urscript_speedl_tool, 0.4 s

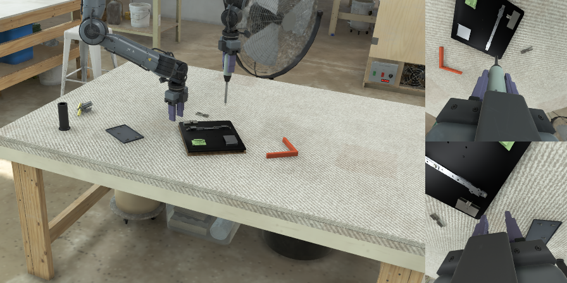R -105 814 1837, 0 100 10, -57 8 -81, 39. L 100 623 1919, 1 100 0, -44 1 90, 35. Base. Camera 1663, 3 45 89, 100 -6 0

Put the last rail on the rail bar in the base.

speedl(in_tool([-0.098, 0.087, -0.009, 0.12, -0.06, 1.06]), a=5) # right
rq_move(148) # right
speedl(in_tool([0.210, -0.047, 0.048, 0.00, 0.00, 0.57]), a=5) # left
rq_move(254) # left
set_base([0.000, 0.000, 0.000])
